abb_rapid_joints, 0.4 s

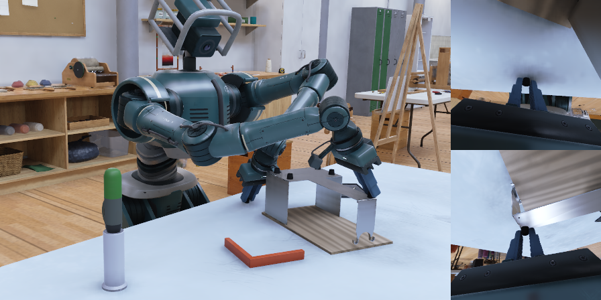R joints 80 13 -54 50 -104 81 -31, 666 -65 139, 26 46 -85, -87 48 0, 15. L joints 110 2 -123 104 -43 69 -124, 255 14 20, -50 18 -85, -34 -94 0, 16. Torso joints 256. Base. Camera 1180 -1194 465, -63 75 -20, 76 65 2
T_ROB_R: MoveAbsJ [80.1,13.4,-53.9,50.3,-103.7,81.0,-30.6], vmax, fine, tool0;
T_ROB_R: g_MoveTo 14.6;
T_ROB_L: MoveAbsJ [109.8,2.2,-123.4,104.3,-43.3,69.4,-123.6], vmax, fine, tool0;
T_ROB_L: g_MoveTo 15.9;
Set_torso [255.7];
Set_base [0.0,0.0,0.0];

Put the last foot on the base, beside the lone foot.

T_ROB_R: MoveAbsJ [79.9,13.6,-54.0,50.8,-103.9,80.8,-29.9], vmax, fine, tool0;
T_ROB_R: g_MoveTo 29.6;
T_ROB_L: MoveAbsJ [109.7,2.3,-123.4,104.3,-43.3,69.4,-123.7], vmax, fine, tool0;
T_ROB_L: g_MoveTo 10.8;
Set_base [-0.1,0.1,0.0];
